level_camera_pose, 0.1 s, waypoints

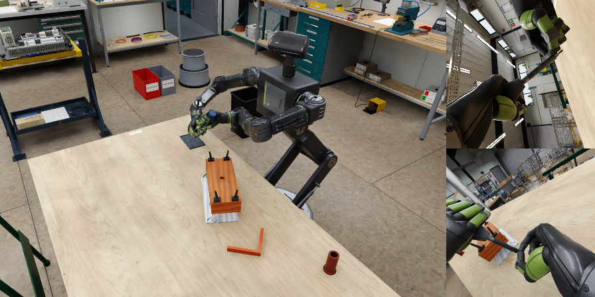R -88 974 1555, 63 32 -71, -76 6 -65, 0, tips 17 41 106, 19 50 108, 7 45 64, -11 42 57, -22 41 52. L -90 879 1468, -61 21 -76, 78 29 -55, 0, tips 15 -43 124, 17 -53 123, 6 -42 80, -10 -38 77, -23 -37 74. Base. Camera 1103, 1 56 83, 100 -2 0
R478744639563532429424506435000t500500500i500500500m500500500r500500500l500500500 L478720617439521424578529445000t500500500i500500500m500500500r500500500l500500500 B500500500

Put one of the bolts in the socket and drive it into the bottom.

R478745639564531429425506435000t502512493i502490493r501500500 L478720618440521423579529446000t501488496i502512494m500498493r500498489l502498485 B500499500
